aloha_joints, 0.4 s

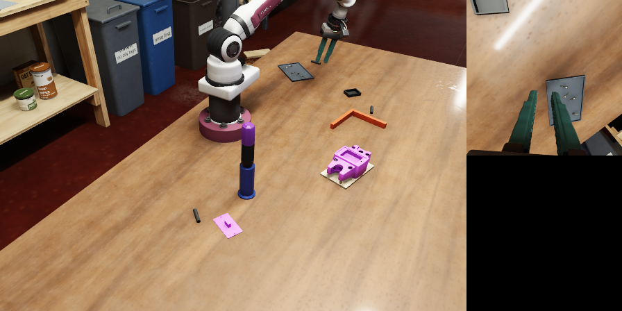R joints -69 55 65 -8 77 -87, 131 489 848, -22 0 -98, -76 -63 17, 22. Camera 630 -968 1528, -42 68 -61, 85 53 0
[-1.213, 0.961, 1.128, -0.145, 1.339, -1.520, 0.27]

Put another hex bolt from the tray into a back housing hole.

[-1.360, 0.978, 1.102, -0.220, 1.304, -1.606, 0.27]
